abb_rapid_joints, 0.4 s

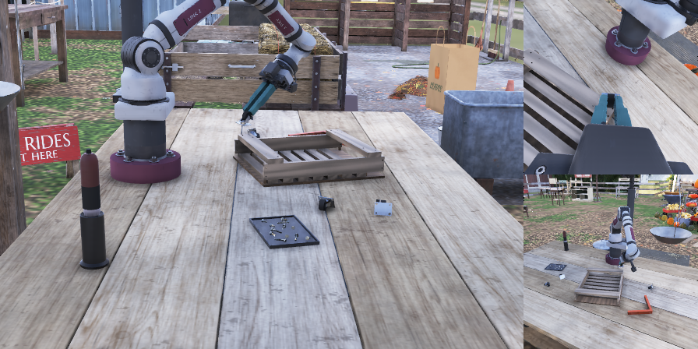R joints -36 51 81 -45 120 126, 252 161 134, -57 -49 -66, -72 69 12, 10. Camera 271 -1607 475, 1 96 -28, 100 0 2
MoveAbsJ [-35.7,50.5,80.9,-44.8,119.7,126.4], vmax, fine, tool0;
g_MoveTo 10.2;

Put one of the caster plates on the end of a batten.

MoveAbsJ [-29.3,50.5,80.7,-39.6,119.5,139.9], vmax, fine, tool0;
g_MoveTo 6.4;
